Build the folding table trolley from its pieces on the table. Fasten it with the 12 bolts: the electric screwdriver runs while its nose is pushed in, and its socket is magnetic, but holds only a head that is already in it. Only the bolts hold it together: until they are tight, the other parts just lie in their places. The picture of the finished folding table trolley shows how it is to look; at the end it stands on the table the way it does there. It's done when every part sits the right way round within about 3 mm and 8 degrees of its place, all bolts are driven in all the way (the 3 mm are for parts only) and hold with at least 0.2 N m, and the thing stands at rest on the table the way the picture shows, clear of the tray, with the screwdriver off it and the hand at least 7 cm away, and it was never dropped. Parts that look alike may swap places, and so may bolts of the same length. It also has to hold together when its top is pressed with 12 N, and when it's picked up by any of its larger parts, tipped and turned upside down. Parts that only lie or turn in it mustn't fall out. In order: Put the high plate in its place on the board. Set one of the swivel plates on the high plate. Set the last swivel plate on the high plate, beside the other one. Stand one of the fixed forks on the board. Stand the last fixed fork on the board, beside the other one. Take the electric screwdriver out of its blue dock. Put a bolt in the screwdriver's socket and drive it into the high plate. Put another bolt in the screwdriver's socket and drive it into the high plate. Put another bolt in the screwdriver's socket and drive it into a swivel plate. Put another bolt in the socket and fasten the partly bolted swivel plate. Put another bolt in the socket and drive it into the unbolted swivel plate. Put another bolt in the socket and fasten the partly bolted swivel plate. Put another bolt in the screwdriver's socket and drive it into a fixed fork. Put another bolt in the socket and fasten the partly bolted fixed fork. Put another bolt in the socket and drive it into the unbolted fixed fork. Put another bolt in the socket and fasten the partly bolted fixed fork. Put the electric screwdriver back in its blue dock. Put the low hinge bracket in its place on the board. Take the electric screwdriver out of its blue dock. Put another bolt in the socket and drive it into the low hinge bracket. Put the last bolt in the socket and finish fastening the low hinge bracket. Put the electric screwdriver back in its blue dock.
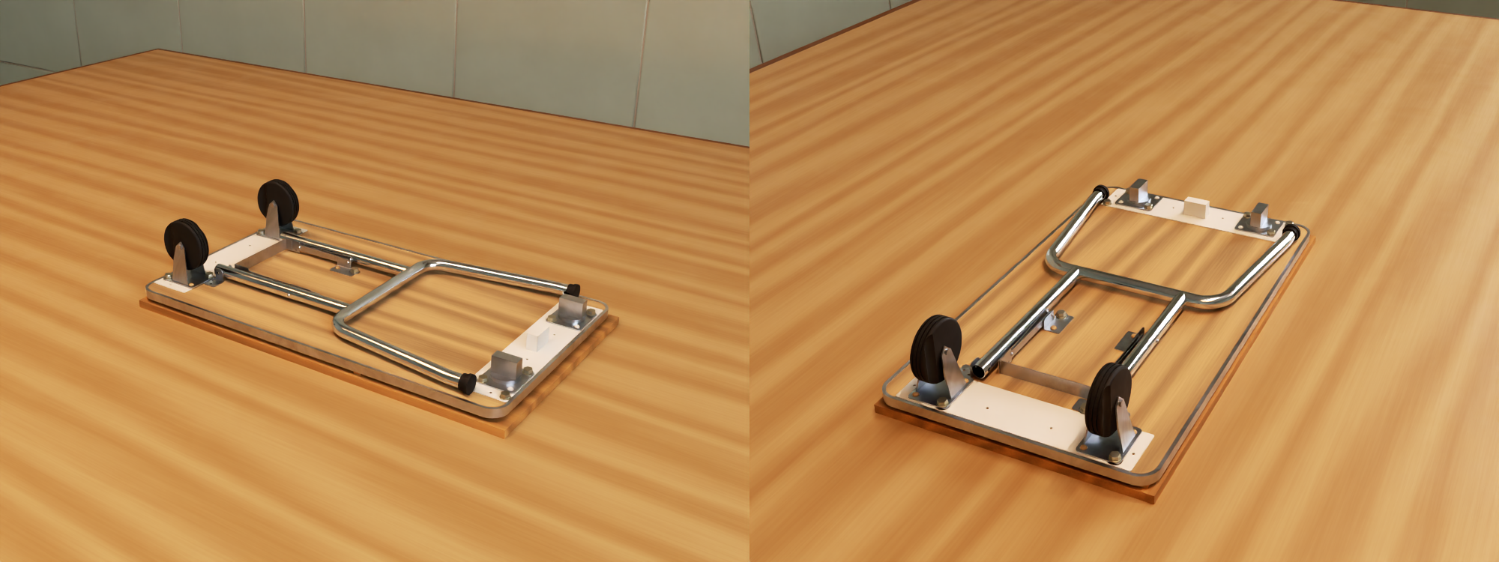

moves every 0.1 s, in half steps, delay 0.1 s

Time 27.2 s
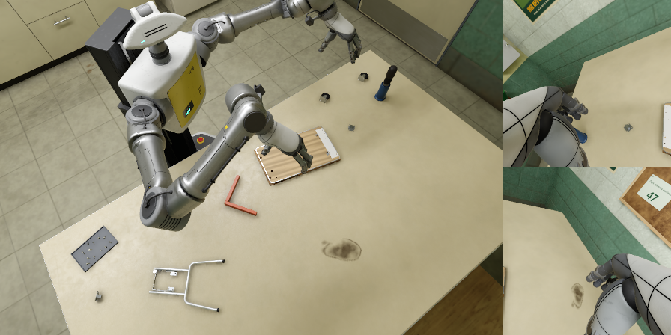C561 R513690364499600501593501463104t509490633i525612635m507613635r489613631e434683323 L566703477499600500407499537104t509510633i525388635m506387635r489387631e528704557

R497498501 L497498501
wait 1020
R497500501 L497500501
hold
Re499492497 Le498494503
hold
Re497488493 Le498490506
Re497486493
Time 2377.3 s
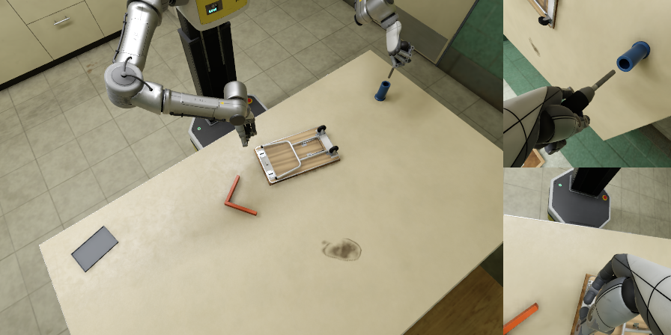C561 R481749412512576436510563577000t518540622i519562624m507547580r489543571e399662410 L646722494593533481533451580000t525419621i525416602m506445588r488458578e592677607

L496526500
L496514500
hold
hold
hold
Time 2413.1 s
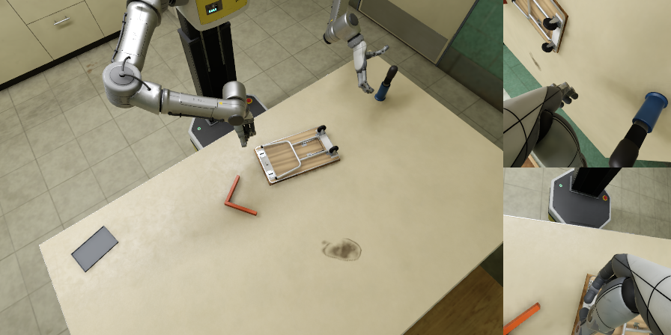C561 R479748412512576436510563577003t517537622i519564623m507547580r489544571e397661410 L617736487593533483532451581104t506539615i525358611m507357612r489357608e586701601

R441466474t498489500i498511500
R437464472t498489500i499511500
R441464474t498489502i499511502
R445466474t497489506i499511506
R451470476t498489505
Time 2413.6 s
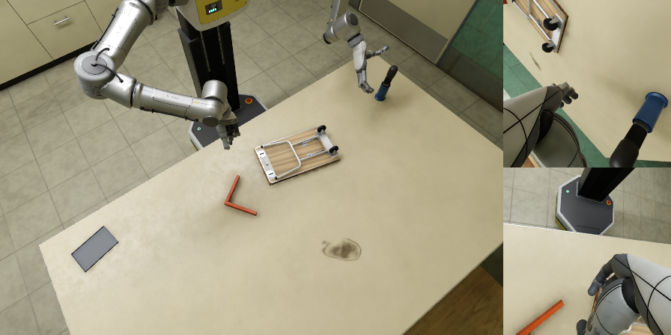C561 R464739405512576436510563577027t515521623i517581624m507547580r489543571e380654413 L617736487593533483532451581104t506539615i525358611m507357612r489357608e586701601

R455474478t499495503
R460476481
R468480484
R477484488
R489492495
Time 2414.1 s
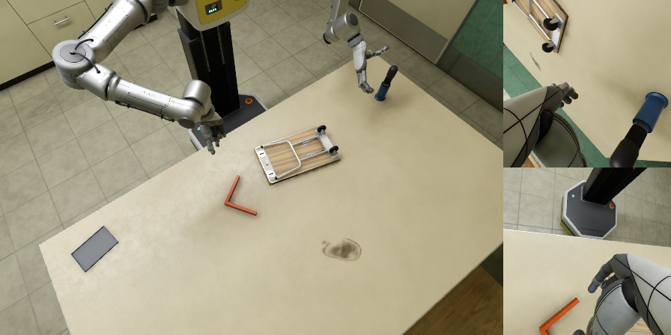C561 R453732399512576437510563577039t513513628i516589630m507547580r489543571e369648417 L617736487593533483532451581104t506539615i525358611m507357612r489357608e586701601

R496496500
hold
hold
hold
hold
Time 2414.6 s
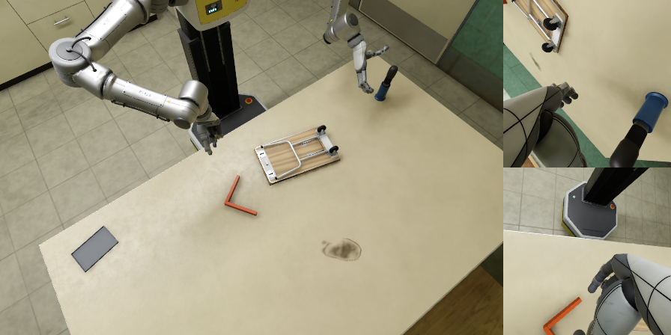C561 R451731398512576437510563577039t513513628i516589630m507547580r489543571e368648418 L617736487593533483532451581104t506539615i525358611m507357612r489357608e586701601

hold
hold
hold
hold
hold
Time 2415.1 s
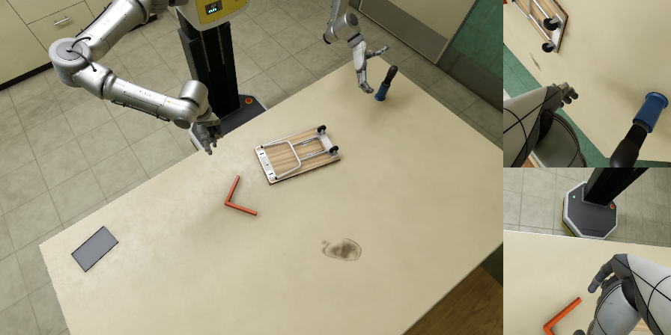C561 R451731398512576436510563577039t513513628i516589630m507547580r489543571e368648418 L617736487593533483532451581104t506539615i525358611m507357612r489357608e586701601

done
